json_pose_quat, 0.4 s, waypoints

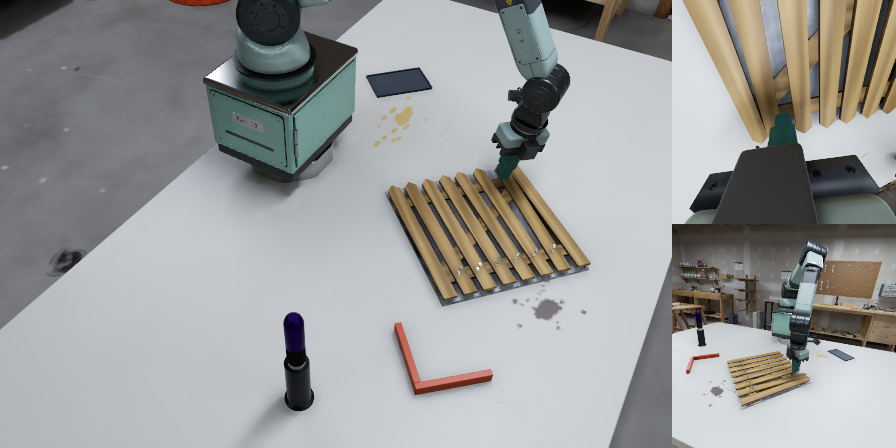R 449 142 50, -17 -1 -99, -65 -75 12, 0. Camera 681 -920 958, -36 59 -72, 85 52 0
{"arm": {"position": [0.449, 0.142, 0.050], "rotation": [0.034, 0.931, -0.354, -0.076], "gripper": 0.000}}

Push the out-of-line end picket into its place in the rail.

{"arm": {"position": [0.447, 0.158, 0.036], "rotation": [0.035, 0.932, -0.352, -0.079], "gripper": 0.004}}
